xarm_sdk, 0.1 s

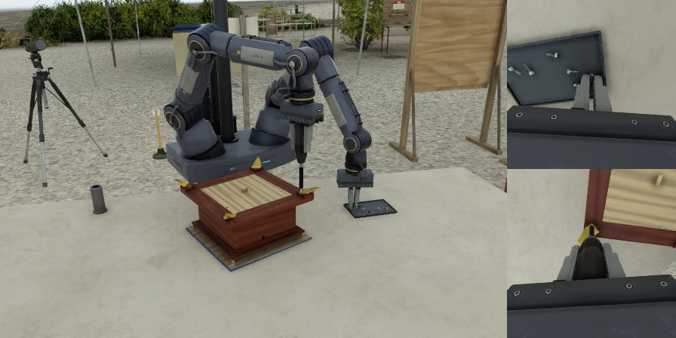R 571 -47 291, 0 0 -100, -95 -31 0, 31. L 500 211 17, -2 1 -100, -51 -86 0, 5. Base. Camera 1470 -656 659, -83 42 -37, 47 88 -3
right.set_servo_cartesian([570.7, -47.1, 290.8, -179.8, -0.1, -72.1])
right.set_gripper_position(243)
left.set_servo_cartesian([500.1, 210.9, 17.1, 179.8, 1.3, -30.8])
left.set_gripper_position(41)
base.move(0.0, 0.0, 0.0)

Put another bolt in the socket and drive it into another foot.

right.set_servo_cartesian([570.5, -47.2, 290.9, -179.7, -0.1, -72.0])
right.set_gripper_position(166)
left.set_servo_cartesian([501.5, 210.3, 15.6, 179.8, 1.2, -30.8])
left.set_gripper_position(59)
